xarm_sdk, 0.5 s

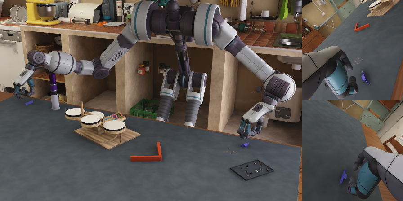R 517 -776 793, 0 0 -100, 95 -31 0, 11, tips 24 36 133, 26 81 135, 9 54 92. L 572 527 818, 0 0 -100, -82 58 0, 12, tips 24 -35 134, 26 -81 135, 9 -54 93. Base. Camera 2038 649 1547, -86 -35 -37, -38 93 0
right.set_servo_cartesian([517.1, -776.3, 793.3, -179.9, -0.1, 72.0])
right.set_gripper_position(80)
right.move_thumb(24.3, 36.1, 133.1)
right.move_index(26.4, 81.1, 135.4)
right.move_middle(8.7, 54.3, 92.5)
left.set_servo_cartesian([571.5, 527.2, 818.2, 179.9, 0.1, -125.2])
left.set_gripper_position(83)
left.move_thumb(24.2, -35.5, 133.5)
left.move_index(26.1, -81.0, 135.5)
left.move_middle(8.8, -54.1, 93.0)
base.move(0.0, 0.0, 0.0)

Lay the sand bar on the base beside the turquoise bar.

right.set_servo_cartesian([513.2, -773.6, 761.1, -179.8, -0.2, 73.9])
right.set_gripper_position(81)
right.move_index(26.4, 81.2, 135.3)
right.move_middle(8.7, 54.0, 92.4)
left.set_servo_cartesian([571.8, 527.1, 818.3, 179.9, 0.1, -125.2])
left.set_gripper_position(84)
left.move_thumb(24.2, -35.5, 133.6)
left.move_index(26.1, -81.1, 135.5)
left.move_middle(8.8, -54.1, 92.4)
base.move(-0.1, 0.0, 0.0)
